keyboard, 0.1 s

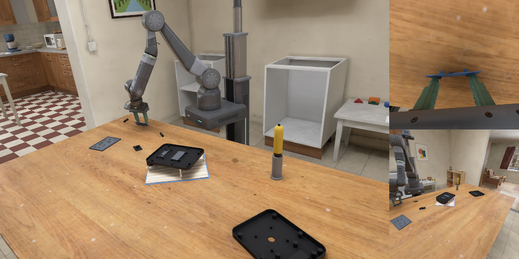R -358 582 1508, 6 99 14, -92 0 40, 50. Base. Camera 630, -3 40 92, 100 8 0

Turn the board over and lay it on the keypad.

> a1 s1 k4 j2 x3
